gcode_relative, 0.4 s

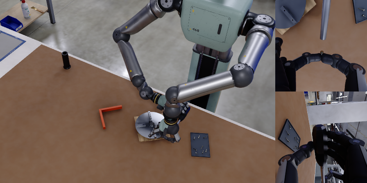R 388 31 136, 8 100 0, -1 0 100, 23, tips 0 -22 145, 23 19 146, 0 19 146, -23 18 146. L 587 32 129, 0 0 -100, 3 100 0, 0, tips 0 9 128, 23 -84 142, 0 -6 131, -23 -85 142. Base. Camera 1499 333 1477, -61 -32 -73, -48 88 2

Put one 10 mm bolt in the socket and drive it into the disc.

T1 G91 G1 X0.0 Y0.0 Z0.0 A0.0 B0.0 C0.0 S7.6
T2 G91 G1 X-11.6 Y-0.6 Z1.1 A0.0 B0.0 C0.0 S0.1
T2 M100 (thumb) 0.0 0.5 0.9
T2 M100 (middle) 0.0 1.0 -0.9
